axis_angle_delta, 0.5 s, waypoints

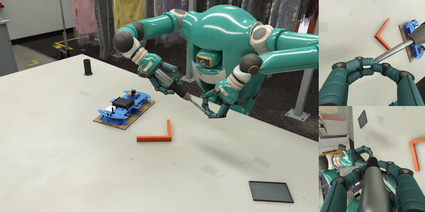R 546 136 219, -39 68 -63, 22 -59 -78, 21, tips 0 -19 145, 12 20 147, -12 18 146. L 484 238 118, 27 -47 -84, -20 -88 43, 0, tips 0 6 129, 12 -3 130, -12 -2 130. Base. Camera 1273 739 651, -64 -60 -48, -68 73 0

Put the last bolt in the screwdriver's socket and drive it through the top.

right position: 0.0 0.0 0.1; rotation: 0.63 -0.39 -0.67 0.2; gripper: 0.6; thumb: 0.0 2.5 -1.2; index: 0.0 -2.4 -1.0; middle: 0.0 -2.1 -0.9
left position: 0.0 0.0 -0.1; gripper: 1.3; thumb: 0.0 1.0 0.1; index: 0.0 -1.3 0.0; middle: 0.0 -1.3 0.1
